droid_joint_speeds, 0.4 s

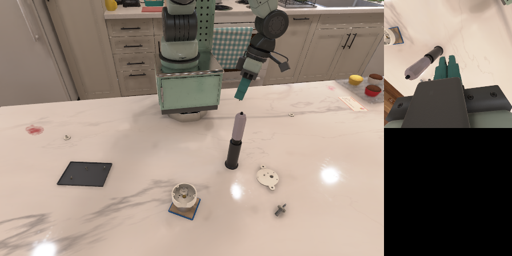R joints -1 26 47 134 134 -47 25, 262 131 226, 6 -27 -96, -85 49 -19, 6. Camera 847 -150 596, -76 16 -63, 19 98 2

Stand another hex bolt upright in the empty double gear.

[-0.72, 0.16, -0.14, -0.10, -0.27, 0.27, 1.03, 1.00]
